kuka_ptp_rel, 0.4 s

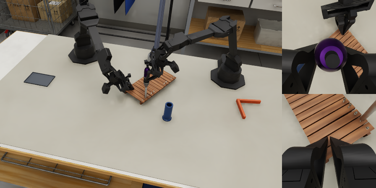R joints 39 30 94 48 59 -108, 343 -74 35, -32 56 -77, 86 50 0, 4. L joints 51 26 69 11 62 -27, 385 9 161, 11 -42 -90, -97 -26 0, 30. Camera 1261 138 887, -72 -12 -69, -21 98 4

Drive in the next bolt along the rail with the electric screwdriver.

L: GRIP(25.1)
